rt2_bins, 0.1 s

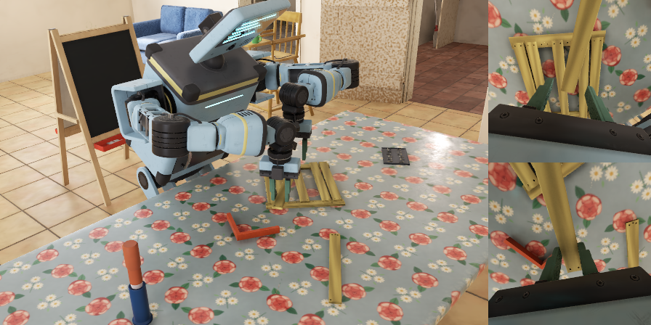R 494 -87 111, 0 0 -100, 86 50 0, 30. L 389 99 148, 0 0 -100, -87 -50 0, 58. Base. Camera 1319 -1015 810, -65 62 -43, 70 71 -4

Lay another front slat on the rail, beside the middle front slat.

0 125 134 124 128 128 130 255 127 139 132 128 128 128 121 128 128 128
